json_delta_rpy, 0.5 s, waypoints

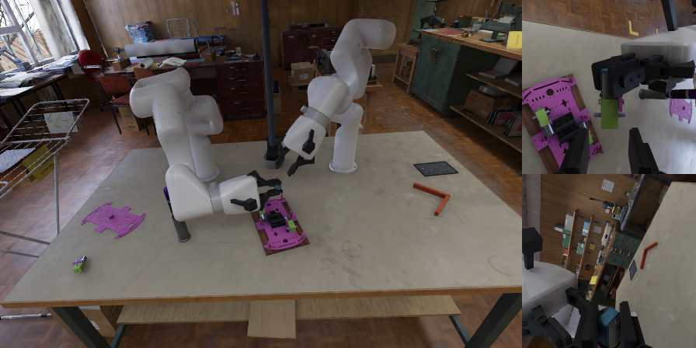R 537 -3 255, -25 97 1, 30 9 -95, 19. L 467 42 285, 31 -58 -76, -10 -81 58, 36. Camera 1165 10 724, -83 -6 -55, -2 100 -8

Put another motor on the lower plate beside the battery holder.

{"right": {"position": {"x": 0.0, "y": -0.1, "z": 0.4}, "grip": 0.00}, "left": {"position": {"x": 10.4, "y": -16.8, "z": -24.6}, "rotation": {"roll": 0.5, "pitch": -0.1, "yaw": 0.3}}}
